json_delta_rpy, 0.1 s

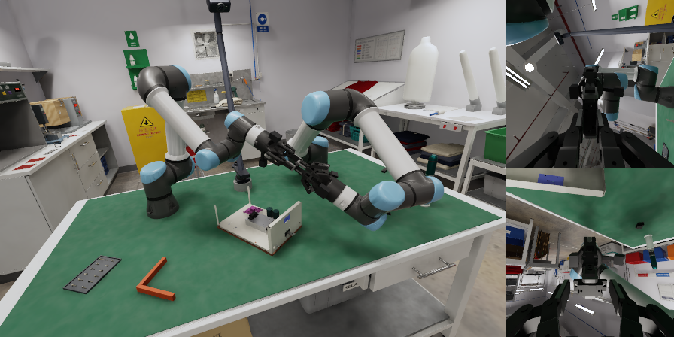R 446 93 1047, 66 56 -49, -64 77 1, 57. L 471 114 1029, -67 -56 50, -38 -32 -87, 16. Camera 1167 -251 1360, -89 24 -38, 29 95 -8

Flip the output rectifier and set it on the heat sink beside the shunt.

{"right": {"position": {"x": 0.1, "y": -0.5, "z": -0.2}, "grip": 0.58}, "left": {"grip": 0.00}}
